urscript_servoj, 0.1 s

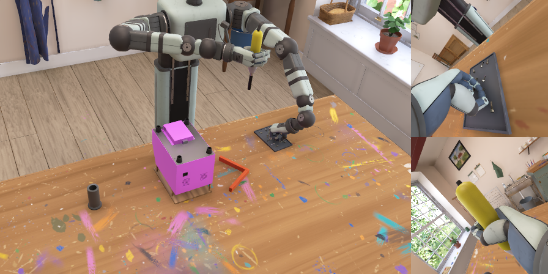R joints 114 40 78 107 3 17 19, 564 41 484, 9 100 1, 100 -9 1, 0, tips 13 37 102, 18 40 104, 6 39 103, -10 37 100. L joints 90 13 14 48 -16 -79 -139, 498 206 0, -4 -4 -100, 81 58 -6, 0, tips 15 -34 89, 16 -45 91, 6 -38 54, -9 -36 48. Torso joints 710. Base. Camera 1697 -772 1218, -69 37 -63, 42 90 7
servoj([1.9851, 0.6902, 1.3595, 1.8662, 0.0516, 0.3013, 0.3269]) # right
rq_move(255) # right
set_thumb([0.013, 0.037, 0.102]) # right
set_index([0.018, 0.040, 0.104]) # right
set_middle([0.006, 0.039, 0.103]) # right
set_ring([-0.010, 0.037, 0.100]) # right
servoj([1.5792, 0.2292, 0.2462, 0.8348, -0.2717, -1.3731, -2.4174]) # left
rq_move(255) # left
set_thumb([0.015, -0.034, 0.089]) # left
set_index([0.016, -0.045, 0.091]) # left
set_middle([0.006, -0.038, 0.054]) # left
set_ring([-0.009, -0.036, 0.048]) # left
set_torso([0.710])
set_base([0.000, 0.000, 0.0000])

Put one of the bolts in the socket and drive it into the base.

servoj([1.9898, 0.6900, 1.3595, 1.8658, 0.0587, 0.2990, 0.3291]) # right
set_thumb([0.019, 0.058, 0.091]) # right
set_index([0.015, 0.014, 0.085]) # right
set_middle([0.004, 0.033, 0.100]) # right
set_ring([-0.010, 0.037, 0.099]) # right
servoj([1.5855, 0.2296, 0.2456, 0.8409, -0.2723, -1.3726, -2.4153]) # left
set_thumb([0.015, -0.036, 0.088]) # left
set_index([0.016, -0.043, 0.090]) # left
set_ring([-0.009, -0.036, 0.047]) # left
set_base([0.000, 0.000, 0.0002])
